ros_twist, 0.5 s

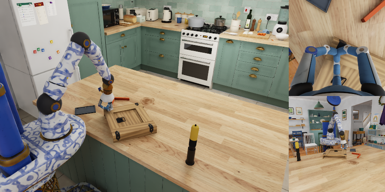R 472 57 63, 4 20 -98, 76 -64 -10, 0, tips 0 -7 132, 7 4 132, -7 4 132. Base. Camera -385 -884 868, 71 51 -49, 58 -81 0

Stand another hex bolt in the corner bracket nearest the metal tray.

twist: {linear: {x: 0.001, y: -0.002, z: -0.005}, angular: {x: 0.00, y: 0.00, z: 0.00}}
gripper: {position: 0.000}
thumb: {thumb_x: 0.000, thumb_y: 0.000, thumb_z: 0.000}
index: {index_x: 0.000, index_y: 0.000, index_z: 0.000}
middle: {middle_x: 0.000, middle_y: 0.000, middle_z: 0.000}
cmd_vel: {linear: {x: 0.000, y: 0.000}, angular: {z: 0.000}}
